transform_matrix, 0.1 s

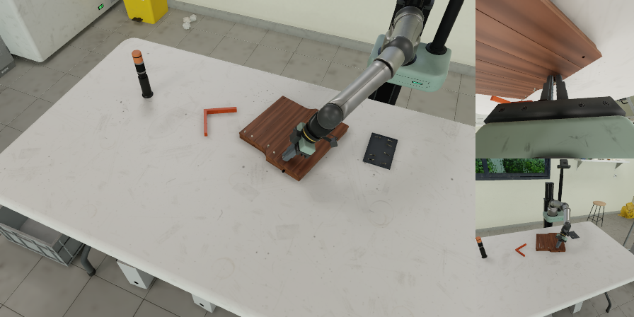R 795 -238 807, 23 -49 -84, 91 42 0, 6. Base. Camera 1635 2 1849, -56 -29 -77, -42 91 -3
matrix: -0.357 0.906 0.227 0.795 0.762 0.423 -0.491 -0.238 -0.540 -0.002 -0.841 0.807; gripper: 0.006
base: 0.000 0.000 0.000

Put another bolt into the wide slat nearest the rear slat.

matrix: -0.357 0.906 0.227 0.795 0.762 0.423 -0.491 -0.238 -0.540 -0.003 -0.841 0.807; gripper: 0.020
